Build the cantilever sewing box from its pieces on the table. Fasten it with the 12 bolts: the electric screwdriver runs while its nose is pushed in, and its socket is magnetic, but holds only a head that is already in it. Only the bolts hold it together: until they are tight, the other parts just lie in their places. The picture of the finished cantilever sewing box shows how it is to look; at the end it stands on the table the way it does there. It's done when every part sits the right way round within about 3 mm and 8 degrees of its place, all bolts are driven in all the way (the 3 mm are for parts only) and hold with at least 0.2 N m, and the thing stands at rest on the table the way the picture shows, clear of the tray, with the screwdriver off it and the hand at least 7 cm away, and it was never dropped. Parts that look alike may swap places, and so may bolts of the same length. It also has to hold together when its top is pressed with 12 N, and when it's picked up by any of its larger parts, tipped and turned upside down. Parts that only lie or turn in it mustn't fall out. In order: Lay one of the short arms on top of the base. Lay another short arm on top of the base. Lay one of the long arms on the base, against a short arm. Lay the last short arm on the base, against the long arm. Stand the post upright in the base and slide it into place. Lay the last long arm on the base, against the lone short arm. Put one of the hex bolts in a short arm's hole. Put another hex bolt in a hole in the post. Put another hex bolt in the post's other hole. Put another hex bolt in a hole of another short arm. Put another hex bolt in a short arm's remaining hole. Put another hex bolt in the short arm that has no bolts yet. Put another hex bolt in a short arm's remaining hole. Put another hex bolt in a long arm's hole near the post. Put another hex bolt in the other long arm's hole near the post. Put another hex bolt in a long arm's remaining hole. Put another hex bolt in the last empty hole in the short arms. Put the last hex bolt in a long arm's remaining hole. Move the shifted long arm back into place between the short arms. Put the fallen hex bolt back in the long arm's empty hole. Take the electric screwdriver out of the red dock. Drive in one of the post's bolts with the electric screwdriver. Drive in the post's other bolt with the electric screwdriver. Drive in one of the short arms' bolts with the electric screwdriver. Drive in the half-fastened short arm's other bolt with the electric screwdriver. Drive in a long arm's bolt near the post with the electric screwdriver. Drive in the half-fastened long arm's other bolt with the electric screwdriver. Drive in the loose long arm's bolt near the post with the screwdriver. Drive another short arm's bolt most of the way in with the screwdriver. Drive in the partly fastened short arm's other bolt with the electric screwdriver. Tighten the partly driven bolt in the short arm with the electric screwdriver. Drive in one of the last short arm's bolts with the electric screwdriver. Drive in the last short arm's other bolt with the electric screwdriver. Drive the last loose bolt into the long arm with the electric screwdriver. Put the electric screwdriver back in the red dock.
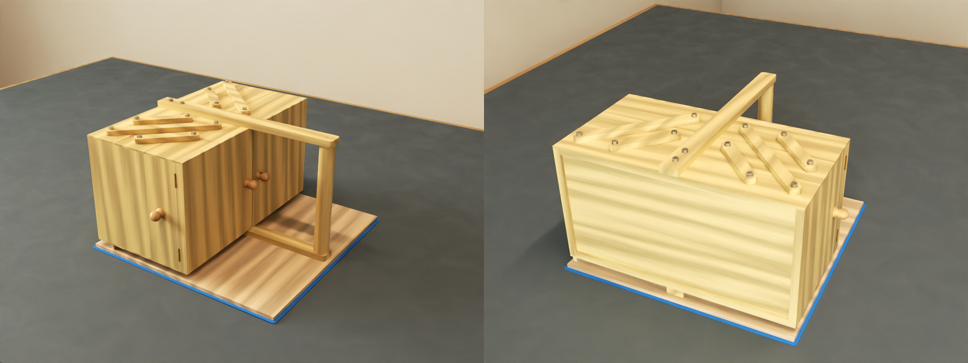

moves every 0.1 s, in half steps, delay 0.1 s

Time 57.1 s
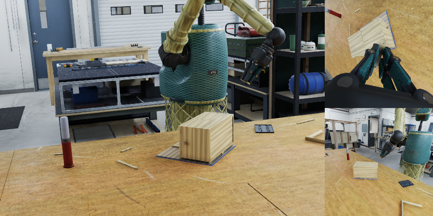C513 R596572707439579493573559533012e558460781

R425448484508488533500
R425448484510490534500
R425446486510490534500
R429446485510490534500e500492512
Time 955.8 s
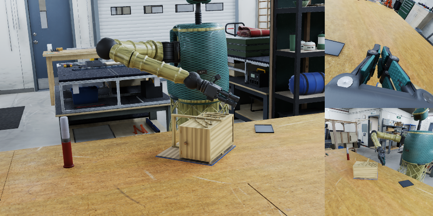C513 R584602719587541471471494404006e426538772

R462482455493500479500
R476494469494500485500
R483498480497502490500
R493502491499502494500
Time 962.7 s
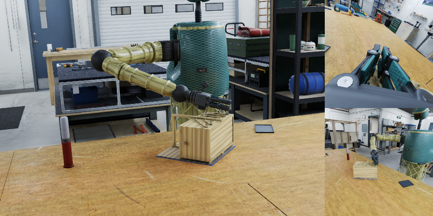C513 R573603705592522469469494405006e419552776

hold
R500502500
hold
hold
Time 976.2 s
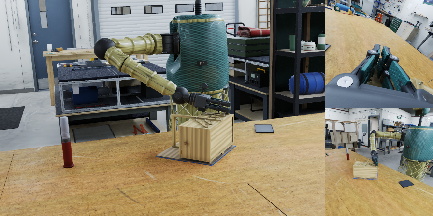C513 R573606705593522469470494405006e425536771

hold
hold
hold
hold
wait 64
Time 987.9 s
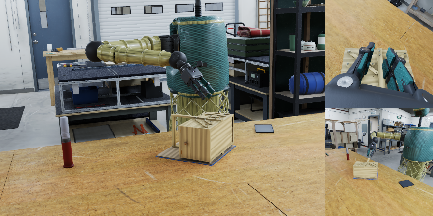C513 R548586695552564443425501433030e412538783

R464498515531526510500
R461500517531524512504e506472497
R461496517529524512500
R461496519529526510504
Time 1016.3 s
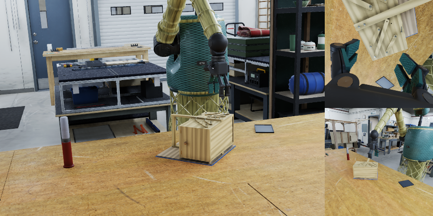C513 R564588700500600500465500594088e534451786

R533530510500502500463e512516487
R541534513e502518482
R540536515500502500472e499522480
R533538512
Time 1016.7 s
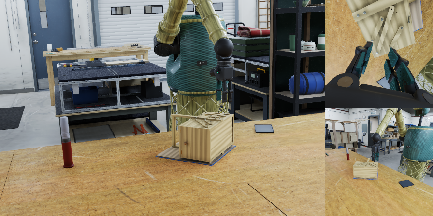C513 R572594702500600500466500594035e537454783

R525538507
R514534504
R504528503
R498518502
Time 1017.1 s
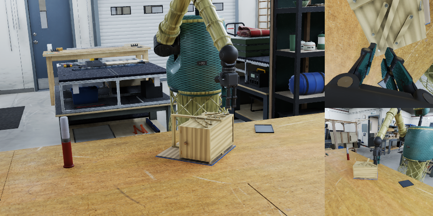C513 R576602704500600500467500594024e539458780

R498510500
hold
hold
hold
hold
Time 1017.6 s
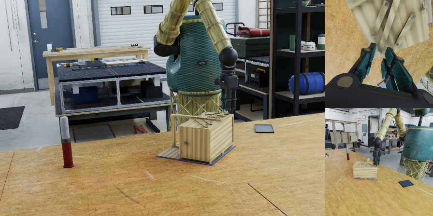C513 R576604704500600500467500594024e539460779

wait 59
R500502502
R498504502500500500495
R496508501
R496510501
R496512503
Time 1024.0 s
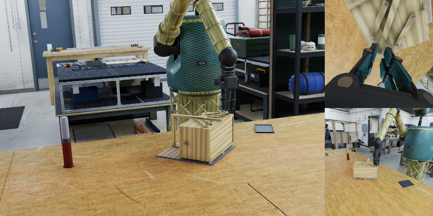C513 R575605704500600500467500594019e539460779

R498512502
R500508502
R500504500
R500502500
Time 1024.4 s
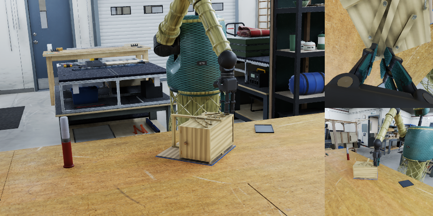C513 R575608704500600500467500594019e539461778

hold
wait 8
R502500500
hold
hold
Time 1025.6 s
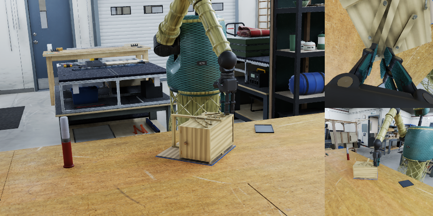C513 R575608704500600500467500594019e539462777

hold
R500498500
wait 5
R500502500
R502504498
R502504500
R502504500
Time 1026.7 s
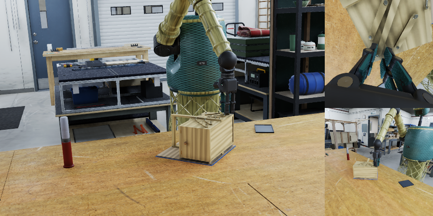C513 R575608704500600500467500594019e539462777

R500506500
R500506500
R500504500
R500502500
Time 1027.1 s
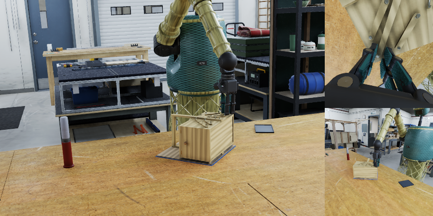C513 R575609704500600500467500594019e540463777

R500502500
hold
hold
hold
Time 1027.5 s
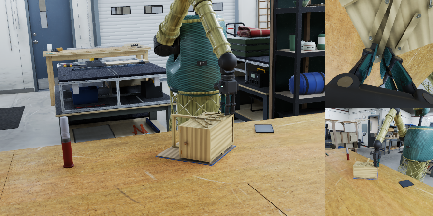C513 R575610704500600500467500594019e540463776

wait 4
R500500500500500500491
hold
hold
hold
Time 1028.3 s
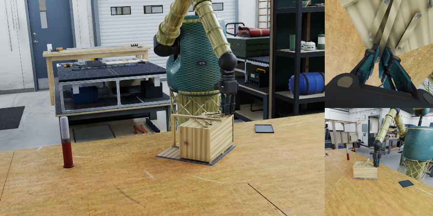C513 R575610704500600500467500594012e540463776

R500500500500500500497
hold
hold
hold
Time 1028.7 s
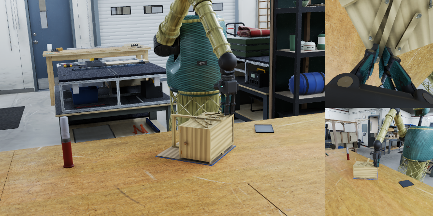C513 R575610704500600500467500594012e540463776

hold
hold
hold
hold
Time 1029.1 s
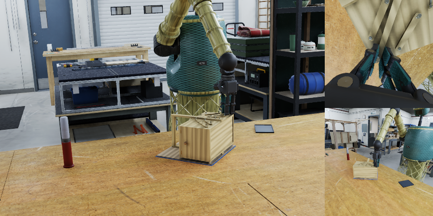C513 R575610704500600500467500594012e540463776

hold
hold
hold
hold
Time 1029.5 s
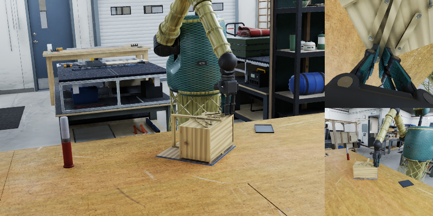C513 R575610704500600500467500594012e540463776

hold
hold
hold
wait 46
R500498500
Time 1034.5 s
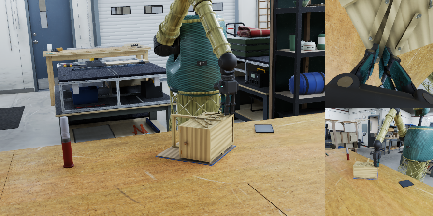C513 R575610704500600500467500594012e540463776

hold
R500496500500502500500
R500496500500504500500
R500498502500506500500e496500499
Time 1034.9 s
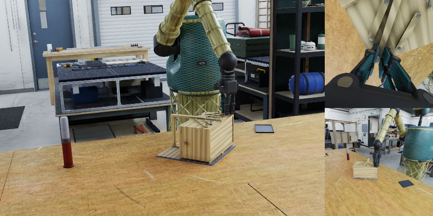C513 R575610704500600500468500595012e540463777

R500500502500506500500
R500500502500506500500e489500494
R500500500500506500500
R498500500500508500500
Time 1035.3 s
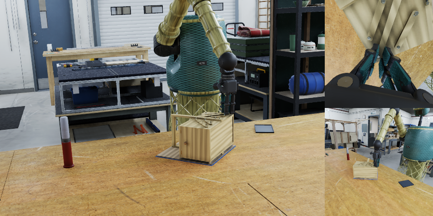C513 R575609704500600500472500596012e538463776

R500500502500508500500
R500498502500506500500
R500500500500504500500
hold
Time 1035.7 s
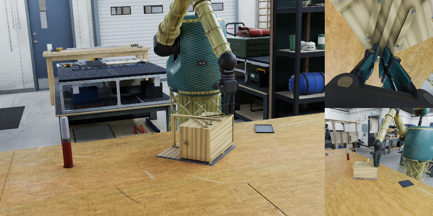C513 R575609704500600500477500597012e538463776

R502502500500502500500
hold
hold
hold
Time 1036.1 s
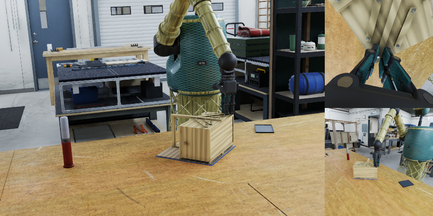C513 R575610704500600500478500598012e539463776

hold
hold
hold
hold
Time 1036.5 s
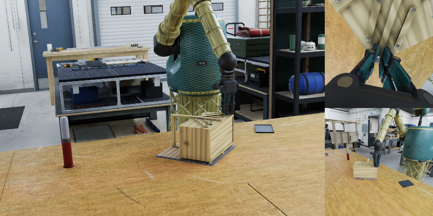C513 R575610704500600500478500598012e539463776

hold
hold
hold
hold
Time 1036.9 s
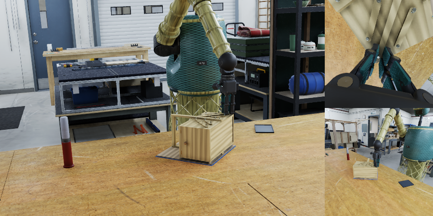C513 R575610704500600500478500598012e539463776

hold
hold
hold
hold
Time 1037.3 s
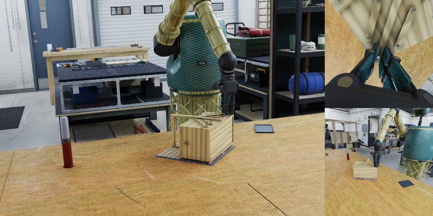C513 R575610704500600500478500598012e539463776

hold
hold
hold
R498500500
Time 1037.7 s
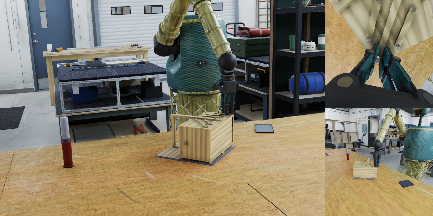C513 R575610704500600500478500598012e539463776

R498500502
R498500502
hold
hold
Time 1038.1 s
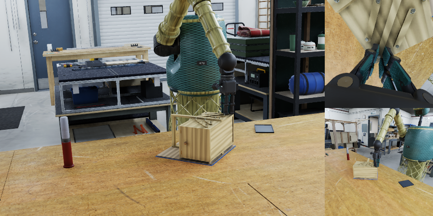C513 R575610704500600500478500598012e539463776

hold
hold
hold
hold
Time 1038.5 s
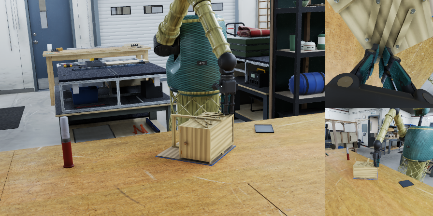C513 R575610704500600500478500598012e539463776

hold
hold
R500500500
R500502500
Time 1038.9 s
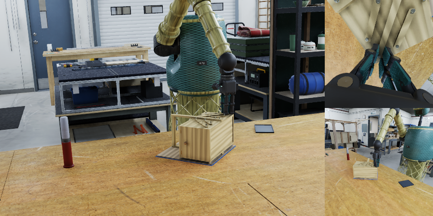C513 R575610704500600500478500598012e539463776

R500504500
R500506500
R500506502
hold
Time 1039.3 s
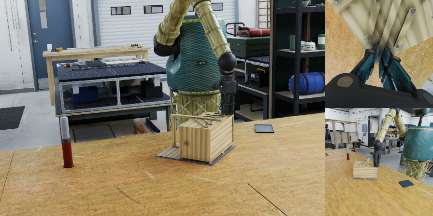C513 R575610704500600500478500598012e539463776

hold
R498506502
hold
R498504500
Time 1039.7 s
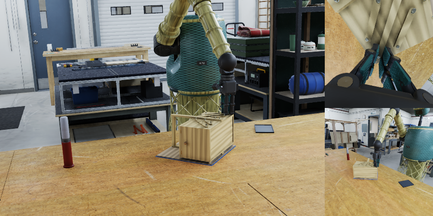C513 R575610704500600500478500598012e539463776

hold
R500506500
hold
hold
